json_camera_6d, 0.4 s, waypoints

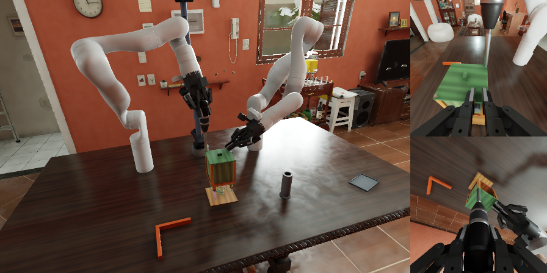R -6 -99 854, 31 94 15, 70 -34 63, 36. L 110 36 927, -82 58 2, -27 -40 87, 12. Camera 665, -5 -90 -43
{"right": {"position": [-0.006, -0.099, 0.854], "rotation": [-0.644, 0.091, 0.759, 0.697, -0.338, 0.632], "gripper": 0.036}, "left": {"position": [0.110, 0.036, 0.927], "rotation": [-0.512, -0.709, -0.484, -0.269, -0.403, 0.875], "gripper": 0.012}}

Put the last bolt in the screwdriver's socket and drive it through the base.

{"right": {"position": [-0.006, -0.100, 0.853], "rotation": [-0.645, 0.087, 0.759, 0.697, -0.340, 0.631], "gripper": 0.000}, "left": {"position": [0.111, 0.040, 0.930], "rotation": [-0.523, -0.699, -0.487, -0.273, -0.404, 0.873], "gripper": 0.012}}
